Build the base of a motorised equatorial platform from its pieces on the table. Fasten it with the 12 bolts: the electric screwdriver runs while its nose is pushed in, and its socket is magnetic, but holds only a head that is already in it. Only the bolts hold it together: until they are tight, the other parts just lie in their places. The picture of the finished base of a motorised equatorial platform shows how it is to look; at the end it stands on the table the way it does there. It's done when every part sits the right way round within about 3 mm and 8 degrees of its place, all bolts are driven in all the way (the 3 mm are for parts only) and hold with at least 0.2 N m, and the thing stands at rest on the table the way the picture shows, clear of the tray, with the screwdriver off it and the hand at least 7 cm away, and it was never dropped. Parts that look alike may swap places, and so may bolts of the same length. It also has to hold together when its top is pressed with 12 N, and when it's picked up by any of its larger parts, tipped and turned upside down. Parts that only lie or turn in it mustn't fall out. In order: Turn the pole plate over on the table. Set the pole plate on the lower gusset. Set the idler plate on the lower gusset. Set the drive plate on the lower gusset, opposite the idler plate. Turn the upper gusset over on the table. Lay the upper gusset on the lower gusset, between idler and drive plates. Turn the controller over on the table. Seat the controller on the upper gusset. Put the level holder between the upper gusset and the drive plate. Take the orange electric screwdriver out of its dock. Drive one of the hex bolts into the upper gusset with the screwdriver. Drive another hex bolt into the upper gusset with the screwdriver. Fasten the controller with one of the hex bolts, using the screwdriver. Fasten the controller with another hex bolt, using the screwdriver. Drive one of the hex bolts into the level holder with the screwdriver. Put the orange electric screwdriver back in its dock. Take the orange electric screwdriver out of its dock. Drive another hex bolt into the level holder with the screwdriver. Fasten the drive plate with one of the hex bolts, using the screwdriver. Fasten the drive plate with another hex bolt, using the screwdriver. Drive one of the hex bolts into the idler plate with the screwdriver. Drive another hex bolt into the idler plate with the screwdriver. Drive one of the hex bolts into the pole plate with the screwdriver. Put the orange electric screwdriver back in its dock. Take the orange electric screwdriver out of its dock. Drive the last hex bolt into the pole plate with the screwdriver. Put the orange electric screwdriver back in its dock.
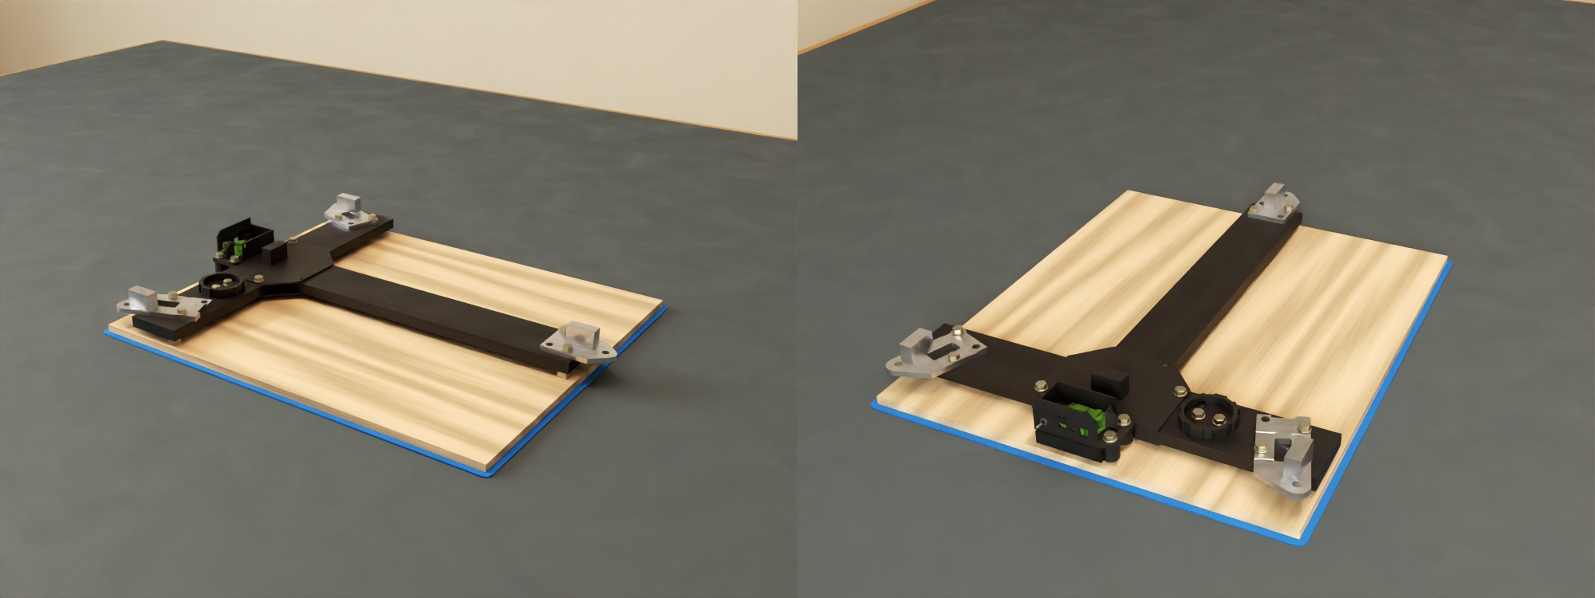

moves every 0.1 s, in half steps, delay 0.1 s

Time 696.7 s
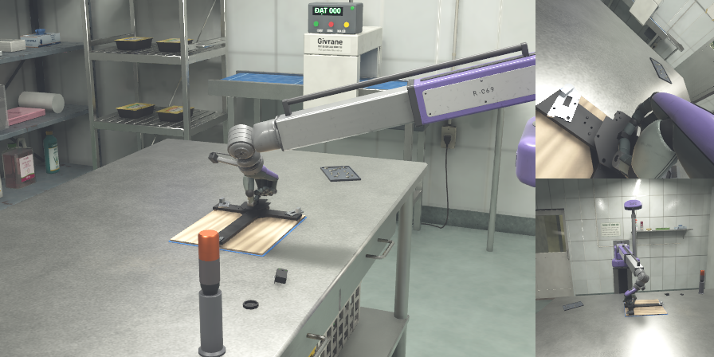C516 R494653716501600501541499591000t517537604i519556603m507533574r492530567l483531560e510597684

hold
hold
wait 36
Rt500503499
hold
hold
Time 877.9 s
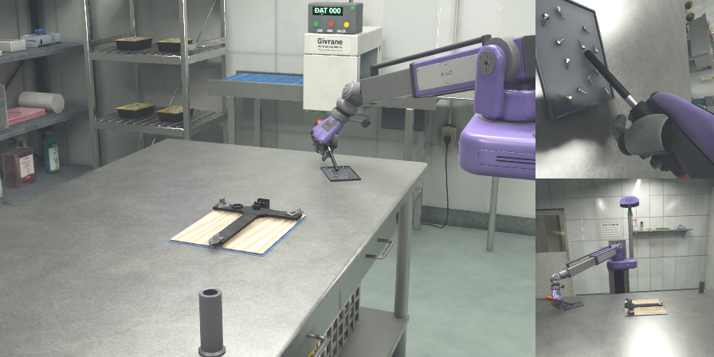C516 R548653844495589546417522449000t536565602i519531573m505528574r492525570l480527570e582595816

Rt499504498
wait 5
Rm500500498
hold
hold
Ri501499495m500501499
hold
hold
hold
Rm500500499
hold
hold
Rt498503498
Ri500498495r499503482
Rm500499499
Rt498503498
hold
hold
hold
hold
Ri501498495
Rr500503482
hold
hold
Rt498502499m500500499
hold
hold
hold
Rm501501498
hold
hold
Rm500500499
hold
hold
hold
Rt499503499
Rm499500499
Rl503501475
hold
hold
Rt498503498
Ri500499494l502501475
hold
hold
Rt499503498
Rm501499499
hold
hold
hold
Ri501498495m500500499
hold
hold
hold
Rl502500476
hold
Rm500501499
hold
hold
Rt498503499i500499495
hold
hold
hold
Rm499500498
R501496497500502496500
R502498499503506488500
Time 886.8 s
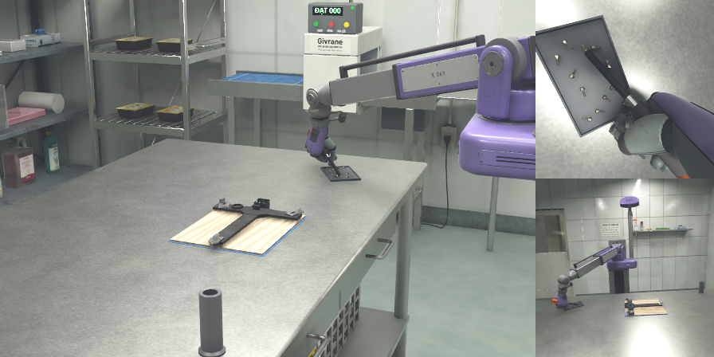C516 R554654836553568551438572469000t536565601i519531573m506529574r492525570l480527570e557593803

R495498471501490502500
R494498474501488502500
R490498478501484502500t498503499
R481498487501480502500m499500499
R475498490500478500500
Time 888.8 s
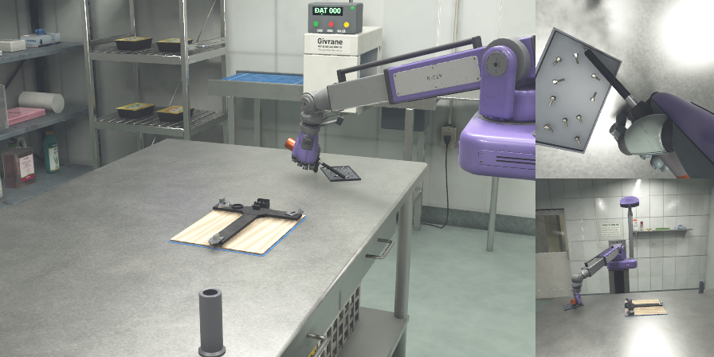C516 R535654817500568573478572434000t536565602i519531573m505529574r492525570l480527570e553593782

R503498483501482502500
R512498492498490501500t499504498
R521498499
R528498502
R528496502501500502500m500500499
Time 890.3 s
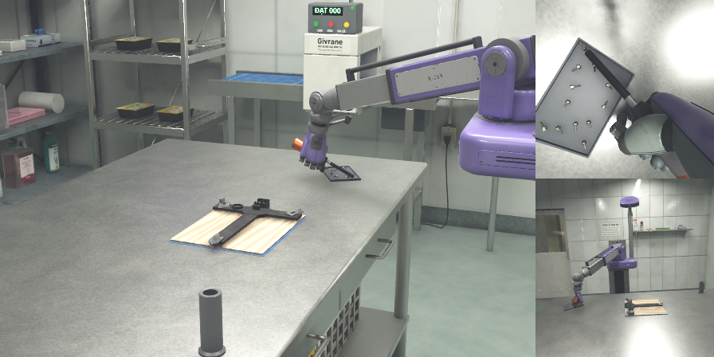C516 R539653815492568573485572432000t536566601i519532574m505528574r492525570l480527570e559592779

hold
Rt498503499m501500499
R502496499498500501500
hold
hold
Rt498503498
Rm500501499
hold
Rm499501500
hold
hold
Rm500500499
Rt498502499
Rm500499499
hold
hold
hold
hold
hold
Rt499503499
hold
hold
hold
hold
Rm501500499
hold
Ri500498496
hold
Rm500500498
hold
hold
Rm499500499
Rt498504498
hold
Ri500499495
hold
hold
Rt498503497
Ri501499496
hold
Rm501500499
hold
Rt499503499
hold
hold
Rt498503499
hold
hold
Rr500503483
Rm499500499
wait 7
Rm501500500
hold
hold
Rm500500499
Rt499503498
hold
hold
hold
Rl503501475
hold
hold
Rt498503499
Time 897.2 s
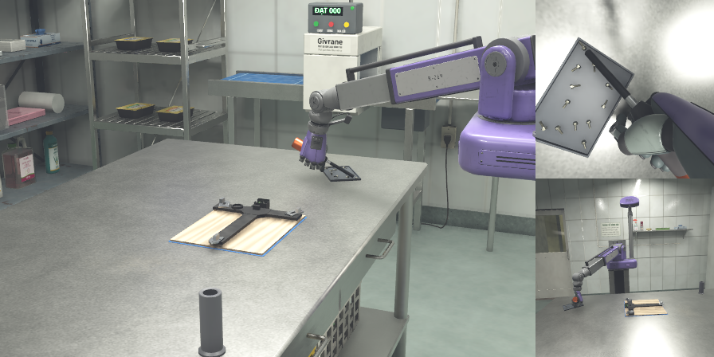C516 R539653815492568573485571432000t536565602i519531573m506529574r492525570l480527570e559592779

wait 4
R502496499502502499500m499500499
R504496503508506498500i501499496l502501476
R506494504512508497500r499503483
R507494506514510493500
R507494506514512493500
R506492504514510496500
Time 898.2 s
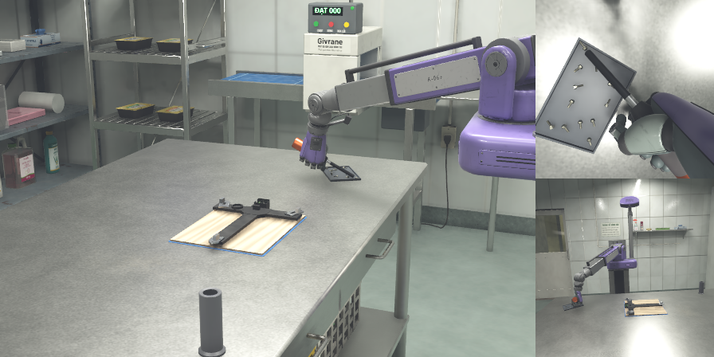C516 R541653817499562578484577438000t536565602i519531573m505529574r491525570l479527570e558593777

R508494503508508498500m501500499
R510500502502508499500
R509502500r500503483
R504502500500502500500
Rt498504498
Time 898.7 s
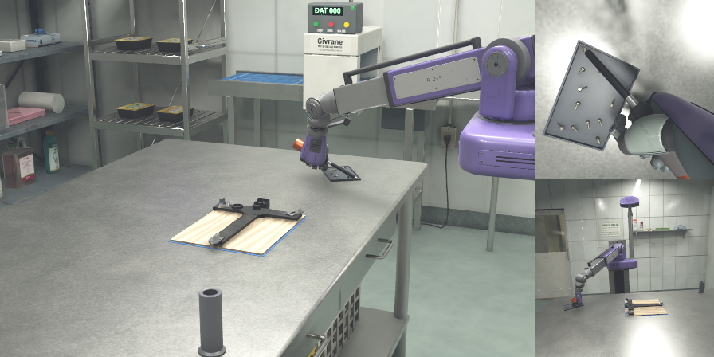C516 R543653818506557582482581445000t536565602i519531573m506529574r491525570l479527570e557594775

R504498498
R505498497
R505498497
R506496499504502500500l503501476
R507494501513506498500
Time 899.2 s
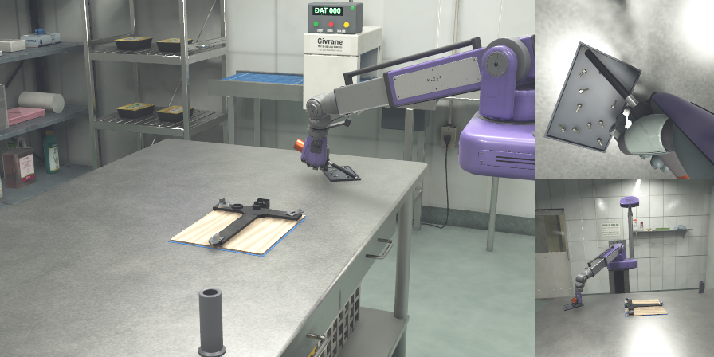C516 R543653818507557582482582445000t536565602i519531573m506529574r492525570l479527570e557594775

R508492503516508497500
R508490503518510496500
R510490502520510495500
R511492499522510494500t498503497
R511492499522510494500i500499496
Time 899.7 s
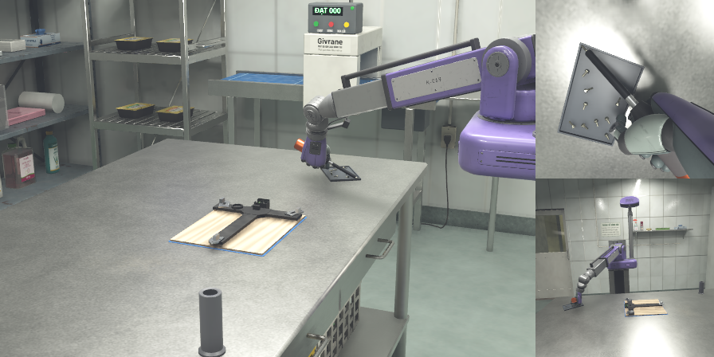C516 R545651819516544588482589459000t536565602i519531573m506529574r492525570l480527570e555596770

R510492498522510496500
R511492499521510497500m499500498
R509490500520510495500t499503499
R508492498520510495500
R510492498520508495500m500500499l504500477
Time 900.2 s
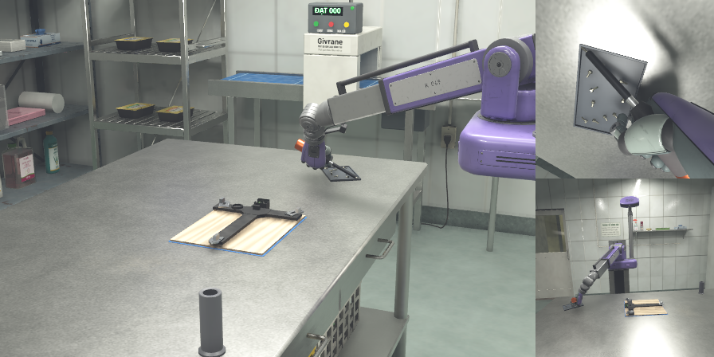C516 R547648820528526592483596478000t536566601i519532573m505529574r492525570l479527570e552600765

R510492498516506497500t499503499
R505492497
R504492498r501503483
R502490499i501499496m501500499
R500492500
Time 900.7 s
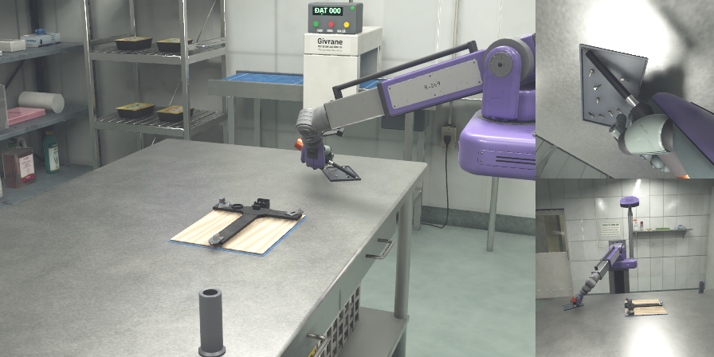C516 R548646820533516593485598489000t536565602i519532573m505529574r492525570l480527570e550602762

R497496499r500503483
R494496501l503500478
R493496503
R495496503
Rt498502499
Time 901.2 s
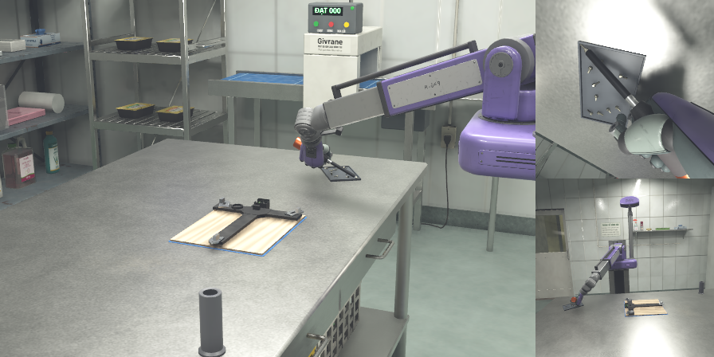C516 R547645820533515593486598489000t536566602i519532573m506529574r492525570l480527570e548602762

hold
hold
hold
Ri501499497r499503483
Rm499500500
hold
hold
Rl503500479
hold
hold
Rt498503498
Rm501500499r500503483
Ri500499497
hold
hold
hold
hold
hold
hold
Rt498502499
Rl503500480
hold
hold
Rm499500499
hold
hold
hold
hold
Rl503501480
Ri501498496m501500498
hold
hold
hold
hold
Rt499503499i501499496m500500499
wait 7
Rl503501481
hold
Rt498504498
hold
hold
hold
Rm499499500
hold
Ri500499497
Rm500500499
hold
hold
Rl502500481
hold
Rt498503497m501501499
hold
Rt498503498l503500481
hold
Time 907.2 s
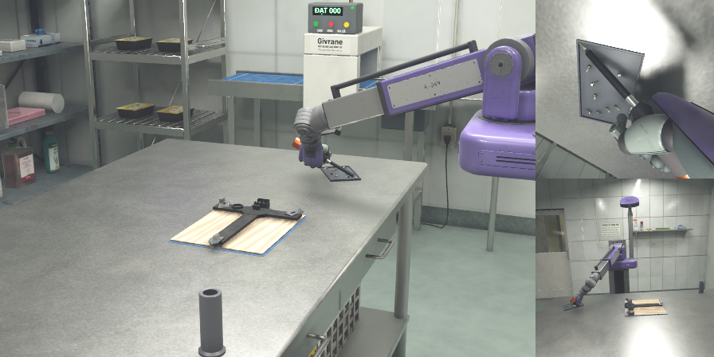C516 R546645820533515593486598489000t536566601i519532573m506529574r492525570l480527570e548602762

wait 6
Rt499502499
Rl503501480
Ri501500496
Rm499500499
R503498501496500502500
R505502506491504500500
R508506512488508499500
R510510515484512499500i501499497
R511512519481514498500t498502500m501500499
R510512517481512498500
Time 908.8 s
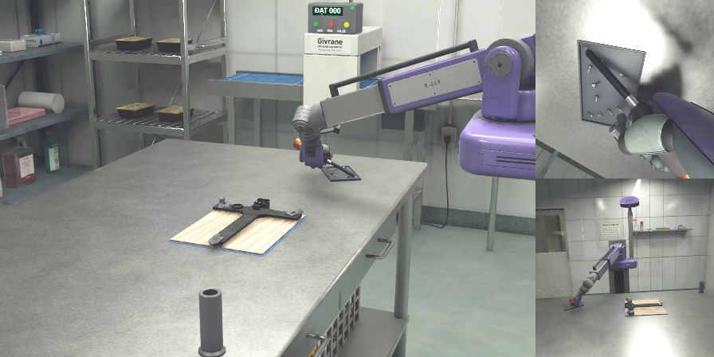C516 R548647823538522590486597482000t536566601i519532573m505529574r492525570l480527570e547601768

R510508511486510498500
R508504503491506500500
R508504498
R505502497i501498496m500499499
R504502498t498503498
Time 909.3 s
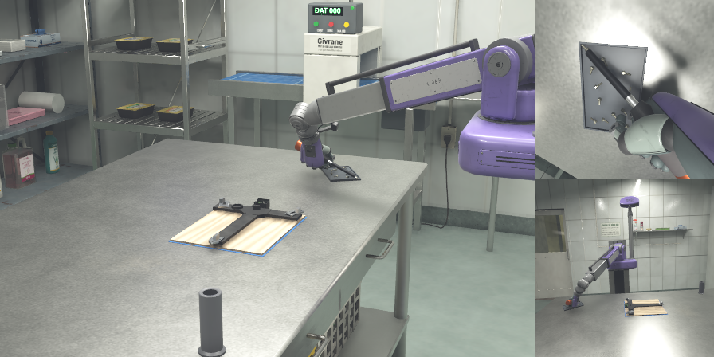C516 R550651825545530584486595474000t536565602i519532574m506529574r492525570l480527570e545601775

hold
hold
R504496498i500499496
R505496496503500501500
R506494495508504498500m500500499
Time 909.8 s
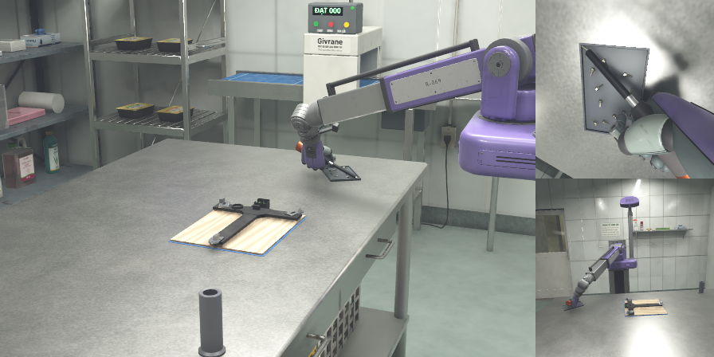C516 R551651825545530584486596474000t536565602i519531573m506528574r492525570l480527570e546602775

R507490497514506493500l503500481
R507490497518508491500m500501499
R507490497518508491500
R508490498520508491500
R508490498520508491500i501499497
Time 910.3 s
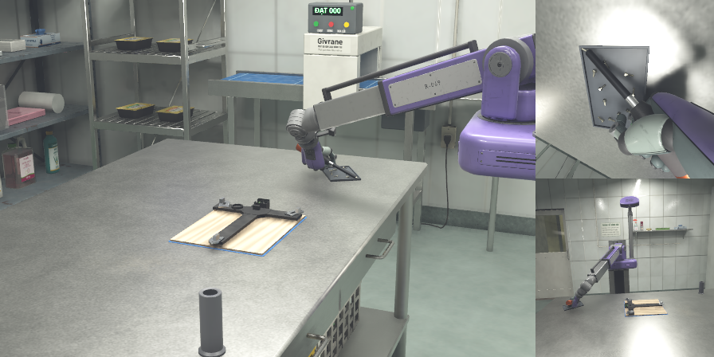C516 R552649824552514584492599488000t536565602i519531573m506529574r492525570l479527570e543605772

R507490497520508491500
R505490497520508491500
R505490496520508491500
R506490495518508491500
R506490495518508491500
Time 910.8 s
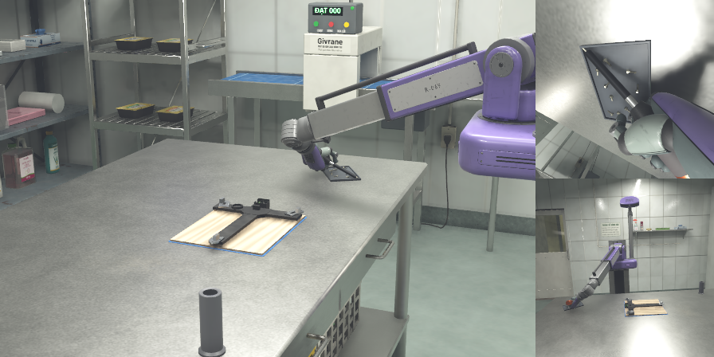C516 R553646824560494580501600507000t536565602i519531574m506529574r492525570l479527570e538611769

R506492495516506492500m499500500l503500481
R505492496509504496500
R504492498
R503492501m500500499
R500492500t499503498
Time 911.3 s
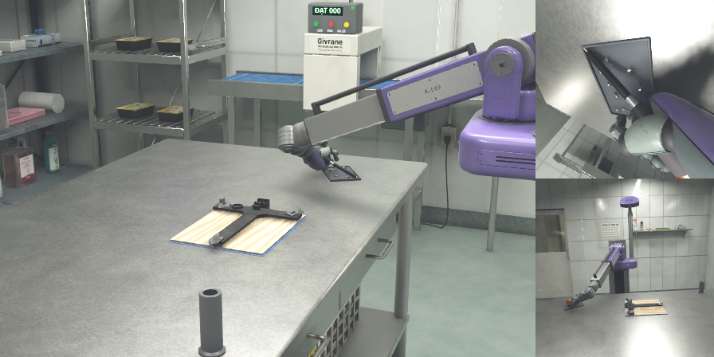C516 R554644823563484576507599515000t536565602i519531574m505529574r492525570l479527570e536614768

R496494502m501500499
R495496503
R493496503
R495496503
R496498502
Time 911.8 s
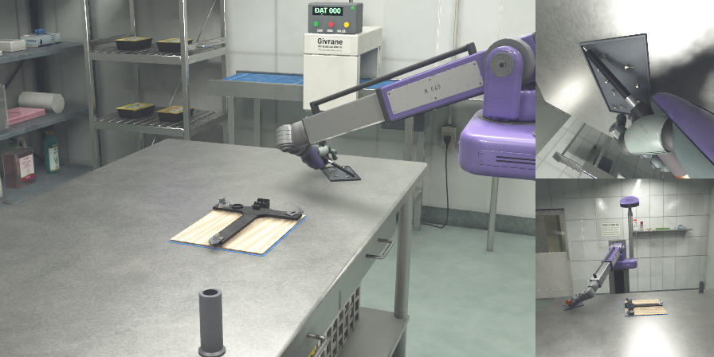C516 R552643824562484576507599515000t536565602i519531574m506529574r492525570l479527570e535614769

hold
Rt498503498
hold
hold
hold
Rt498503499
hold
hold
Rm500499499l503501481
Ri500499496
hold
Rm500500499
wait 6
Rm500501499
Ri501499497
hold
hold
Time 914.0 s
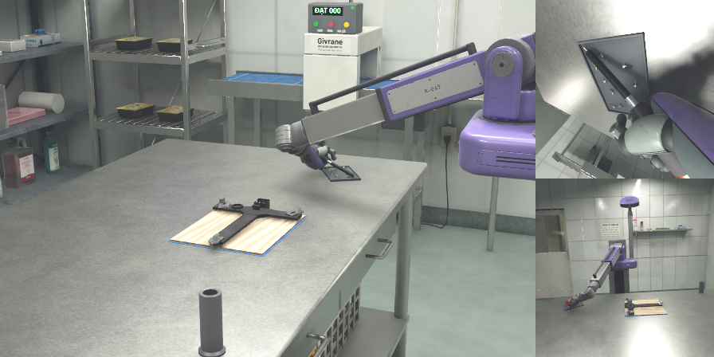C516 R552643824562484577507599515000t536565602i519532573m506529574r492525570l480527570e534614769

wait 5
Rm500500499
hold
Rt499502499
hold
Rm500499499
hold
hold
hold
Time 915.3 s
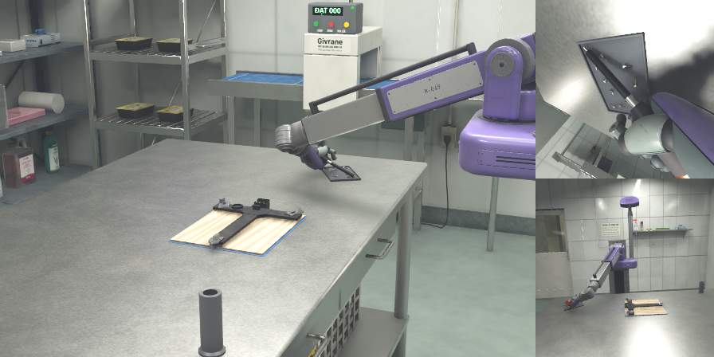C516 R552643824562484577507599515000t536565602i519531573m506528574r492525570l480527570e534614769

hold
Rt498503499
hold
Rm500500499
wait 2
Rm500501499
hold
Rt498503498
hold
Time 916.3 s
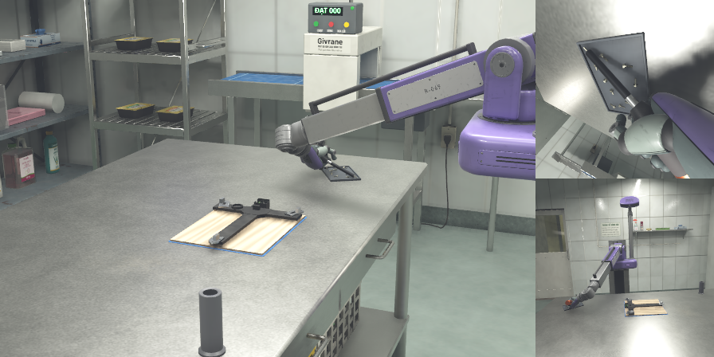C516 R552643824562484577507599515000t536565602i519532574m506529574r492525570l480527570e534614769

hold
hold
hold
Rl503500480
hold
hold
Rm500499500
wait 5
Ri500498497m500500499
hold
hold
Rm499501499
hold
hold
Ri501499496m500500499
hold
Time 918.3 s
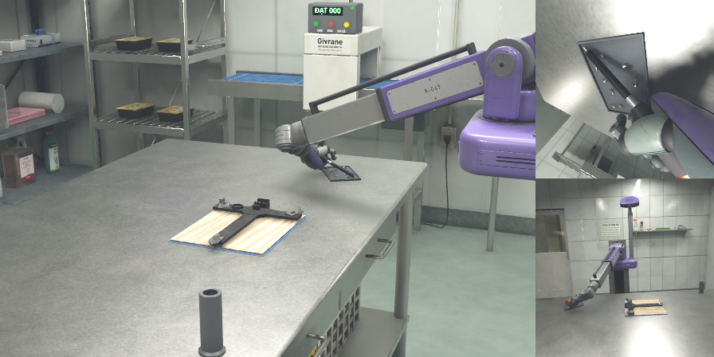C516 R552643824562484577507599515000t536565602i519531574m505529574r492525570l480527570e534614769

Rm501500499
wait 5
R502494499
R497482493501500502500
R490468485502500504500i501500497
R481460465503504512500
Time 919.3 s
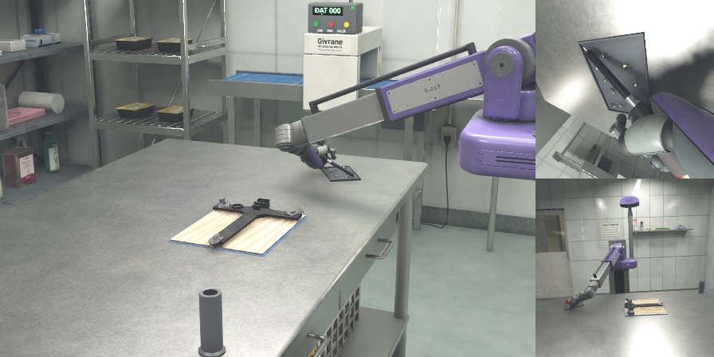C516 R552642824562483576507599516000t536565602i519531573m506529574r492525570l480527570e534613768

R473456444507506519500
R467456427510508522500m500499499
R465460417512508525500
R463464413512510525500
R465468413510510526500i501499497
